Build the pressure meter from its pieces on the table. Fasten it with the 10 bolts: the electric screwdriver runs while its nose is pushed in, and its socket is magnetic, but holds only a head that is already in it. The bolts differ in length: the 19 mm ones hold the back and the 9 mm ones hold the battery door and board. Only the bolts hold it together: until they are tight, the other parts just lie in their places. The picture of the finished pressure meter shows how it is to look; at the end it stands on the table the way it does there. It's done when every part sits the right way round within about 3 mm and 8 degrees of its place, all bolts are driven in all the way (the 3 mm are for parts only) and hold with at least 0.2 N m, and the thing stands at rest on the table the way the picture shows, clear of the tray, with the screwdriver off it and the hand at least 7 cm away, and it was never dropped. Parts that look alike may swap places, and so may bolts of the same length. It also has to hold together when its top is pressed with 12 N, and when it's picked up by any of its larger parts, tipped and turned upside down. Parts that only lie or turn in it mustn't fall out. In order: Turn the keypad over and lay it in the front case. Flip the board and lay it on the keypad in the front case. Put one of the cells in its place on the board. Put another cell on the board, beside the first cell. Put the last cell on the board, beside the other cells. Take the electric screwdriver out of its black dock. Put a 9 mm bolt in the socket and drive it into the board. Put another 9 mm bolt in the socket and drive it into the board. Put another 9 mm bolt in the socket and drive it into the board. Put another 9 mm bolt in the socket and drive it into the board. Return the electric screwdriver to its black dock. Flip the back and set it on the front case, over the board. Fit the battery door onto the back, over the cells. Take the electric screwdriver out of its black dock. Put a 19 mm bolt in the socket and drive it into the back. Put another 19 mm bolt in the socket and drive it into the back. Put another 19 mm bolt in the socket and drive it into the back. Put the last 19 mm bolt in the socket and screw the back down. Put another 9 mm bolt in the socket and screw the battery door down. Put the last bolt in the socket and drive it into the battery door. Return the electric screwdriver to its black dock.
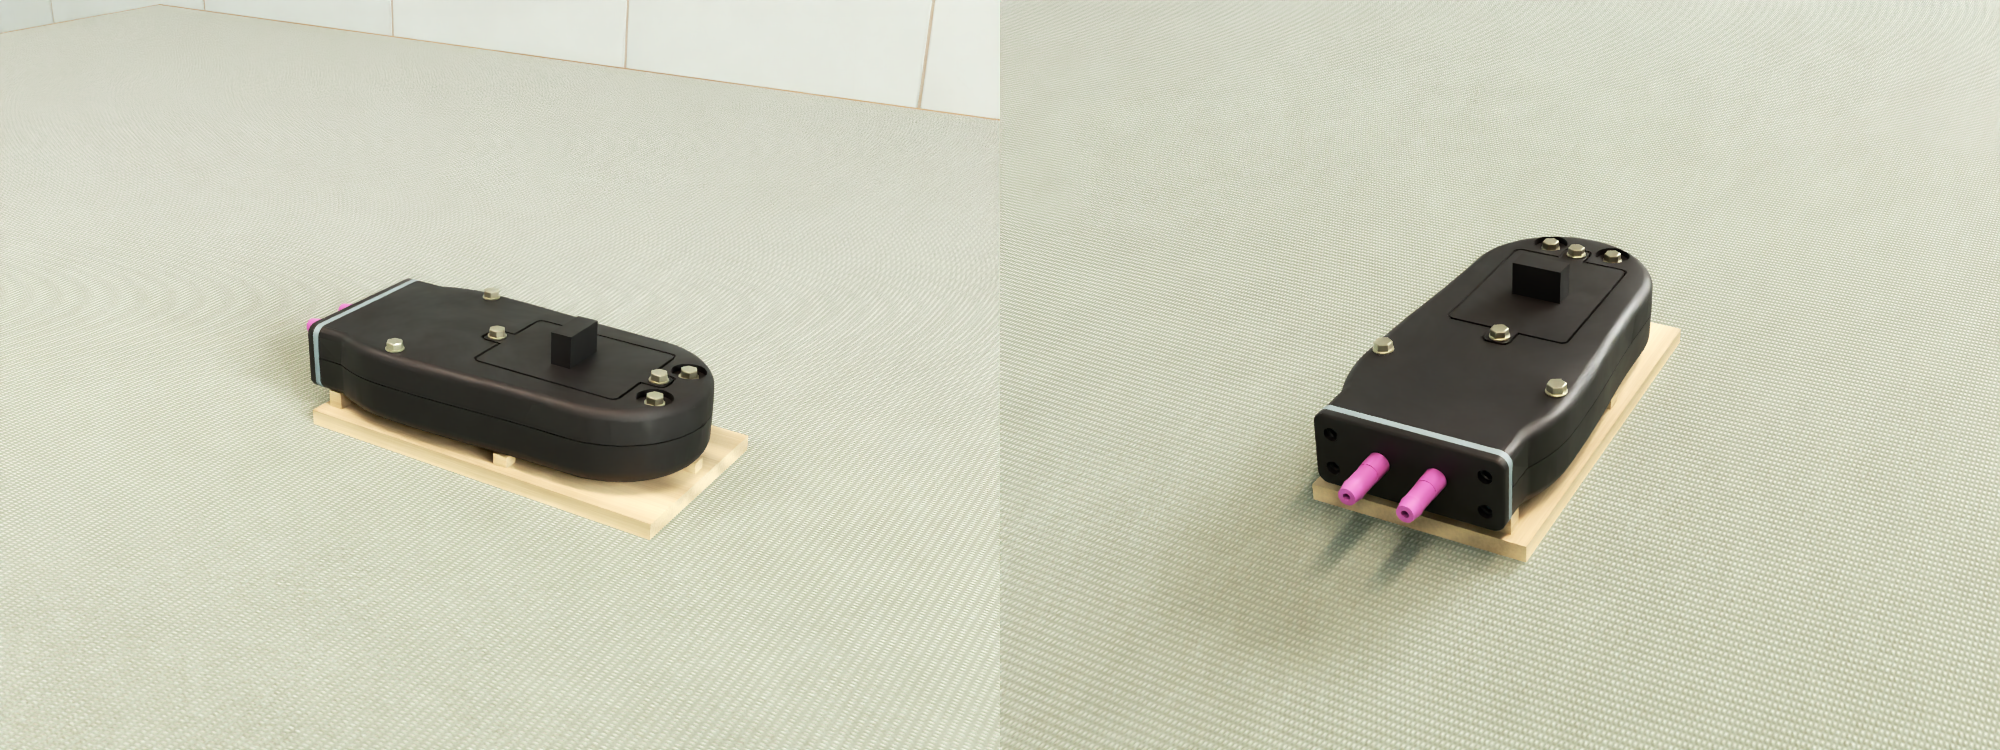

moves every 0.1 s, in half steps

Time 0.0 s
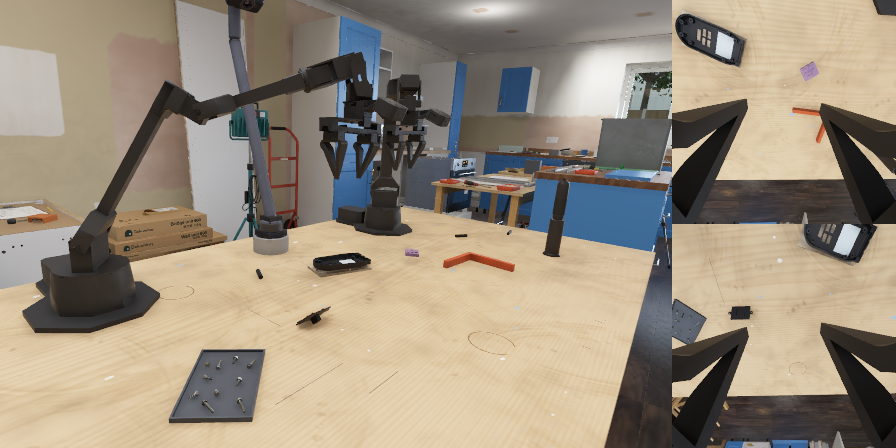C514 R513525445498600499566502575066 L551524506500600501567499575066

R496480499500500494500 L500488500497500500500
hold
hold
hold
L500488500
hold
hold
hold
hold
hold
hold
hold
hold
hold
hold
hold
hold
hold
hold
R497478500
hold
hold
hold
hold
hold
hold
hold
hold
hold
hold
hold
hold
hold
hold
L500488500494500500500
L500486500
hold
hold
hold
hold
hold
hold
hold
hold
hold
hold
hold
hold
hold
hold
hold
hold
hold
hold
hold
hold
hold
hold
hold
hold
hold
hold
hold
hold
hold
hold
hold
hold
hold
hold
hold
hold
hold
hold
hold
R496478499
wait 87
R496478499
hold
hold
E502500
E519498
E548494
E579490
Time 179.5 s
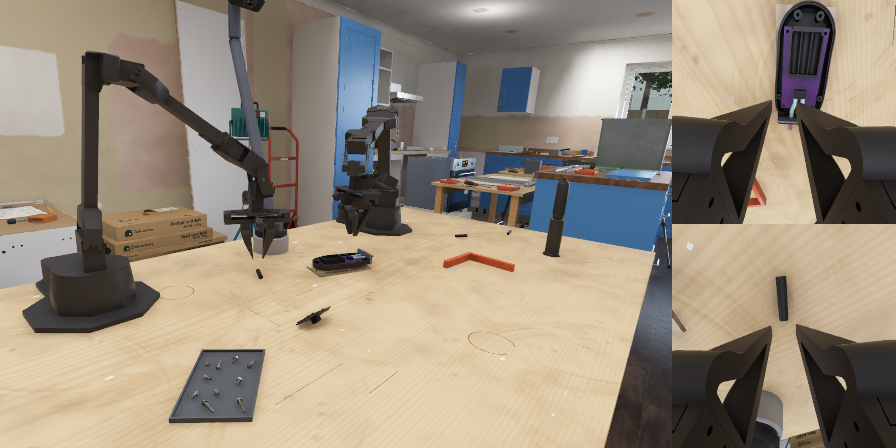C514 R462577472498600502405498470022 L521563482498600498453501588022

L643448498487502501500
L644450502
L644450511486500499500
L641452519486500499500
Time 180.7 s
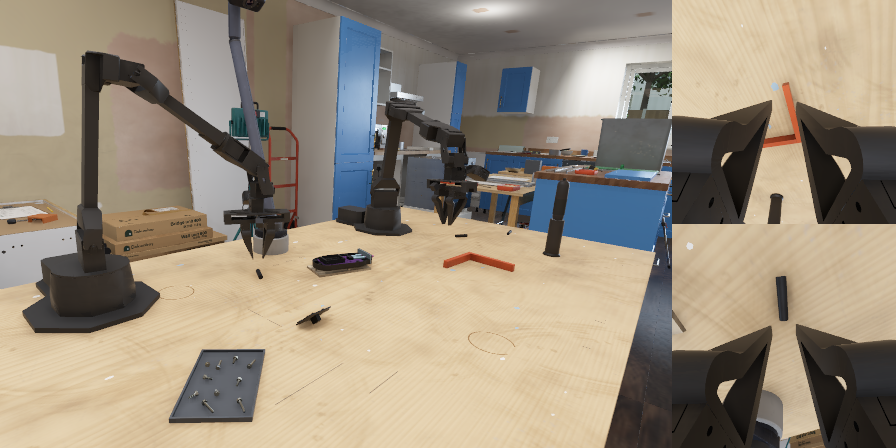C514 R462577472498600502405498470022 L582557495501600492458508590022

L611468573489500491500
L610474581492500491500
L605482591493502493500
L602490599496502493500
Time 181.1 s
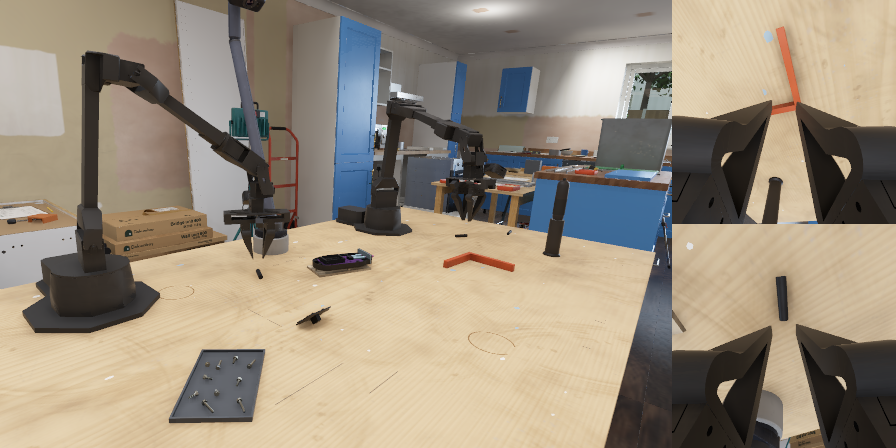C514 R462577472498600502405498470022 L599557507503599491459510591022

L597496606497502494500
L590500610499500493500
L584502615500500494500
L576504618500500494500
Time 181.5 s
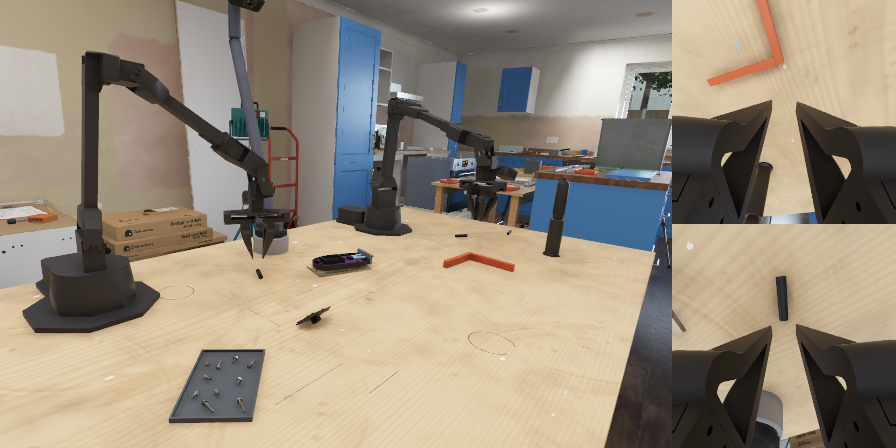C514 R462577472498600502405498470022 L613560523504600493461508592022

L567506623500500494500
L558506625500502494500
L551508626
L544508627500502497500
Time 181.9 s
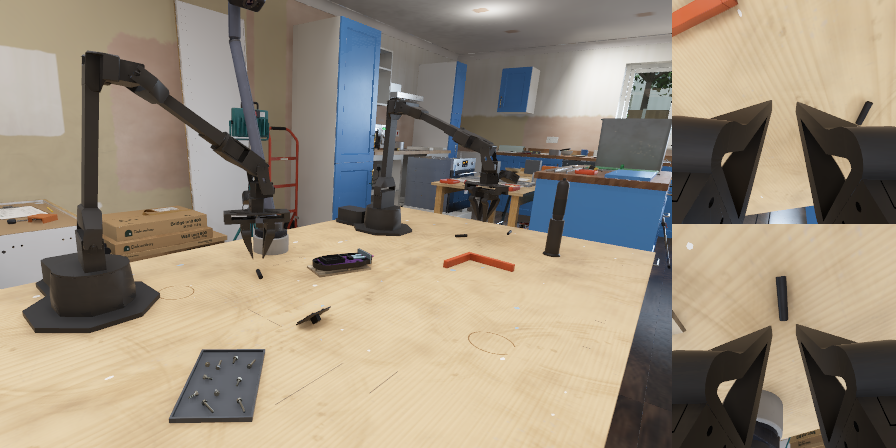C514 R462577472498600502405498470022 L622564542504600495463506593022

L534510628500500497500
L524510626500500497500
L514510624500500497500
L508512617500500497500
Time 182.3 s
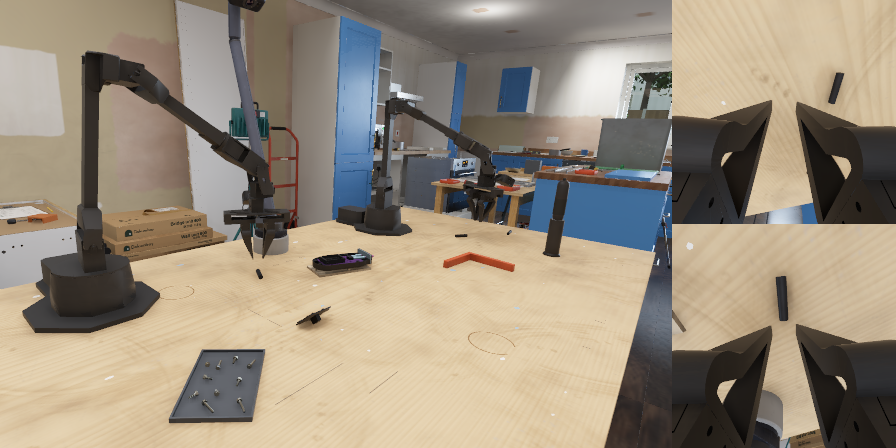C514 R462577472498600502405498470022 L626568559502600497465503593022

L503516605500500497500
L499524586500500497500
L495532563499500499500
L495536542500500500500
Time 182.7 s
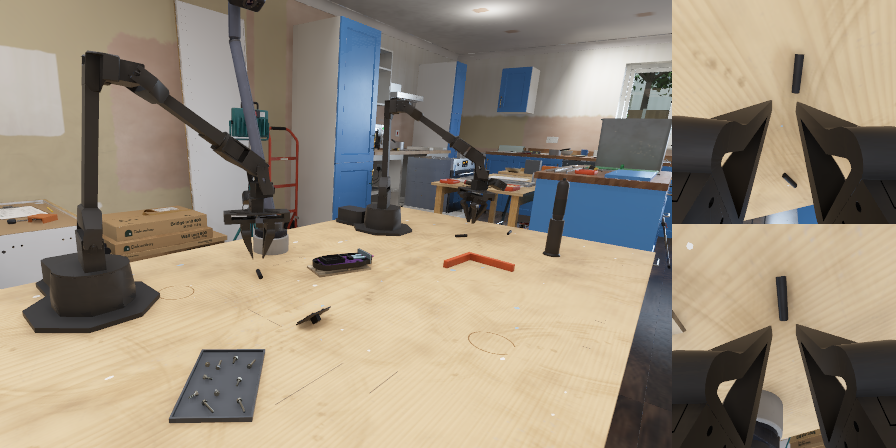C514 R462577472498600502405498470022 L626574576500600498466502594022

L496534522
L498526510
L503512503500498497500
L506498500
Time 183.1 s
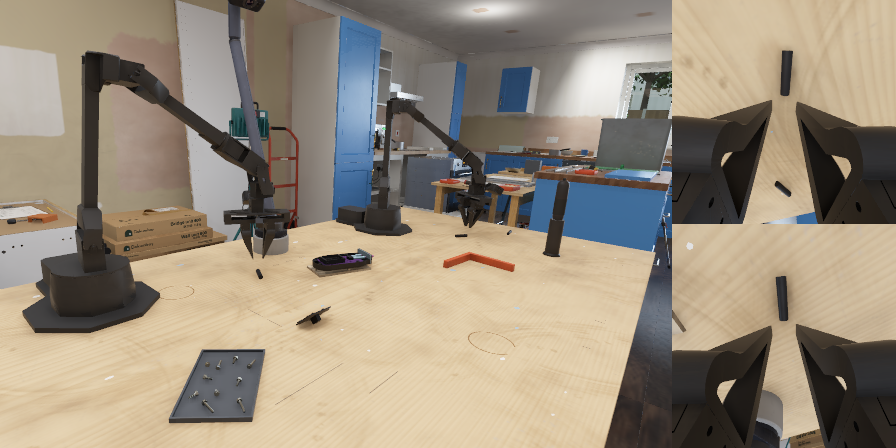C514 R462577472498600502405498470022 L626578578500600498466502594022

hold
L503494500500500497500
hold
hold
hold
hold
hold
hold
hold
hold
hold
L504494499
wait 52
R504490502
R503496497501500499500
R505502490
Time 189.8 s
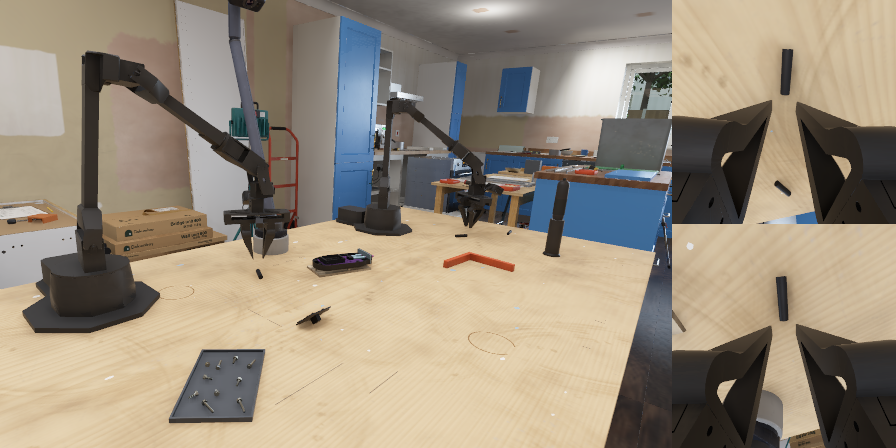C514 R462577472498600502405498470022 L626578578501600498465502594022

R507506483500500500500
R507510478
R509516474
R509522474
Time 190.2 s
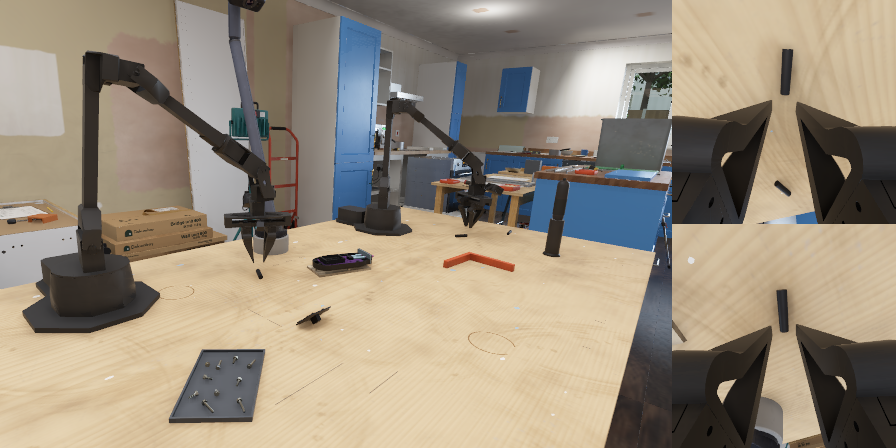C514 R463579469497600502405498470022 L626578578501600498465502594022

R508526476500502500500
R508528482
R505526488
R502524493
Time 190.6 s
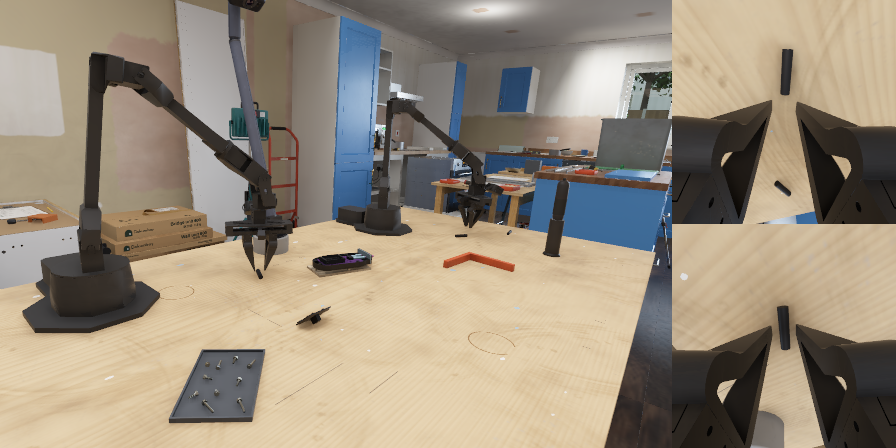C514 R464583466497600502405498470022 L626578578501600498465502594022

R500518497
R501512499
hold
hold
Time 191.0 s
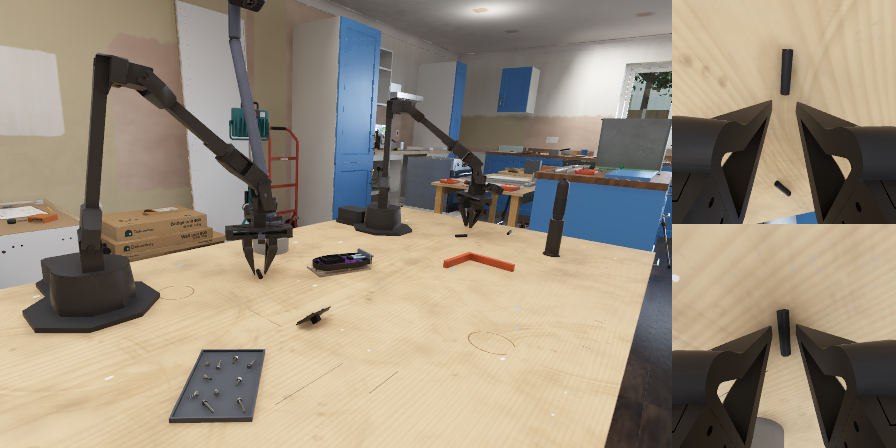C514 R464585466497600502405498470022 L626578578501600498465502594022

R504494502501500499500
R505488503502500496493
R507486505503500495500
R507486505503500495493
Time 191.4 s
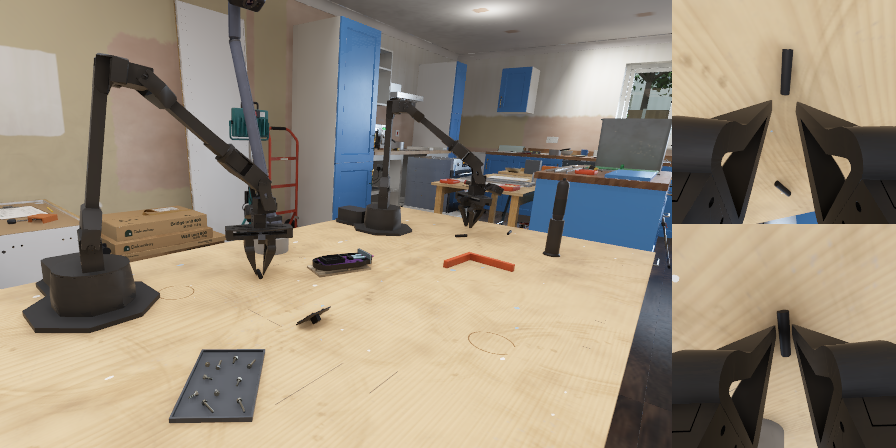C514 R464585466497600502405498470011 L626578578501600498465502594022

hold
R507486505503500495496
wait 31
R508480506
R512468508505500493500
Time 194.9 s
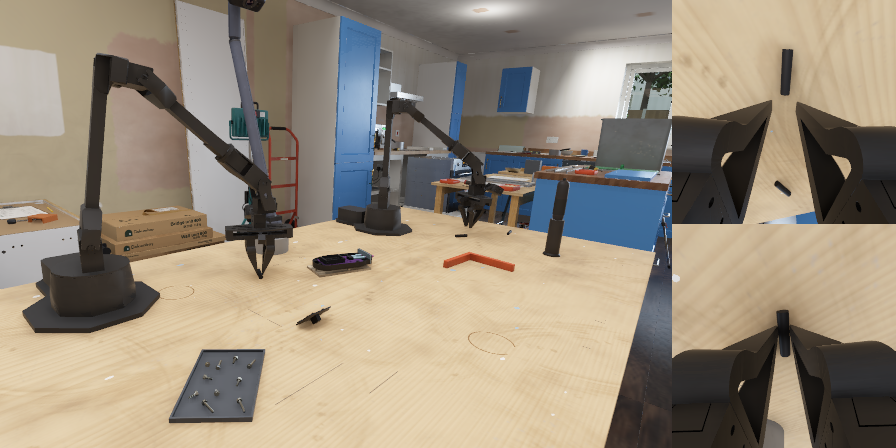C514 R464585466498600502405498470009 L626578578501600498465502594022

R518456511506502492500
R526444514506508492500
R539438519506520492500
R553440523503534495500
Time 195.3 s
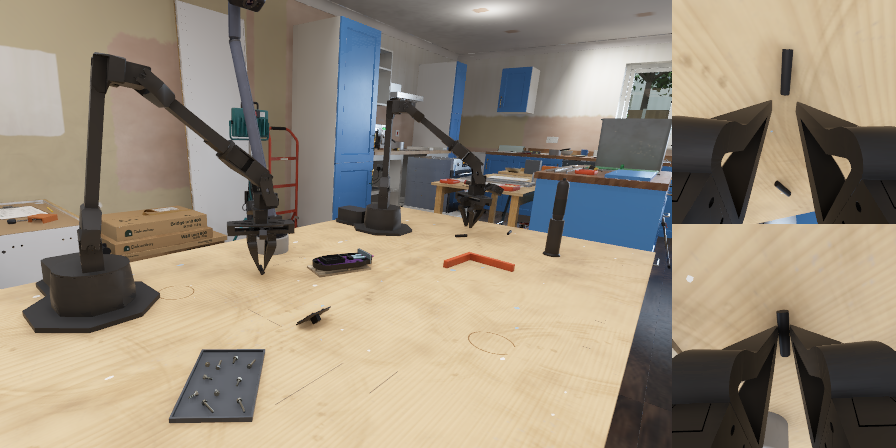C514 R465582467498600502404498473009 L626578578501600498465502594022

R572438530504552496500
R594440536503568497500
R608444540504582499500
R617446541503590500500
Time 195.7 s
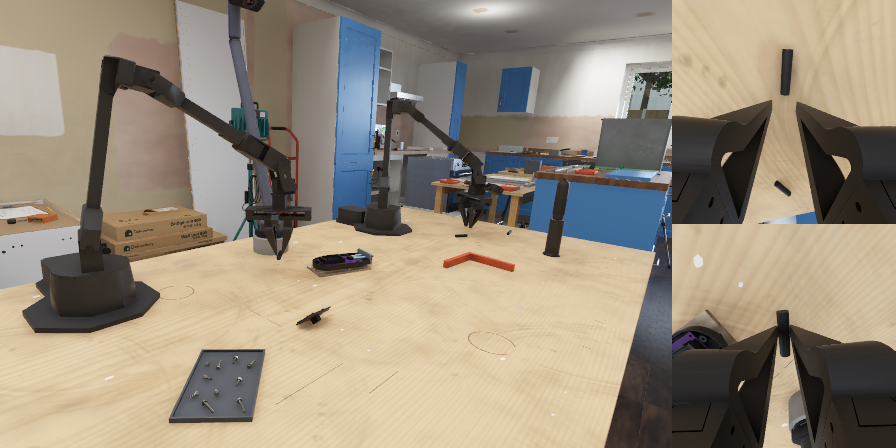C514 R475575471499600503400499500010 L626578578501600498465502594022

R617450538503592500500
R614456532501594501500
R609466526501594501500
R602476521500592503500
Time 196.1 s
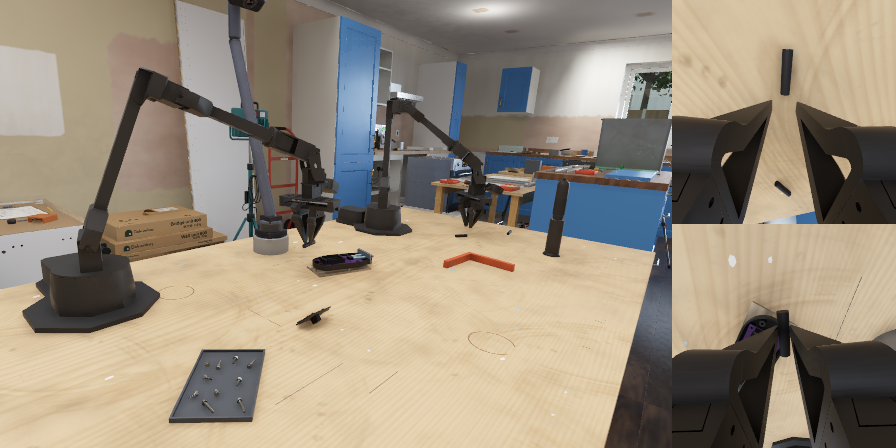C514 R494568477500600504417498555009 L626578578501600498465502594022

R593490517500584503500
R577502511500570503500
R560510508501552501500
R542516505501534499500
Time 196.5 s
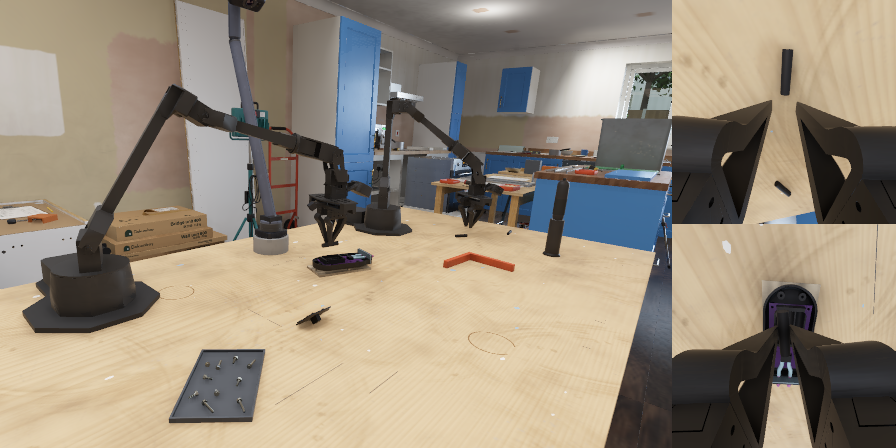C514 R505570479498600503446496584009 L626578578501600498465502594022

R525516504501520499500
R513516502501510499500
R507510502501506499500
R507504502
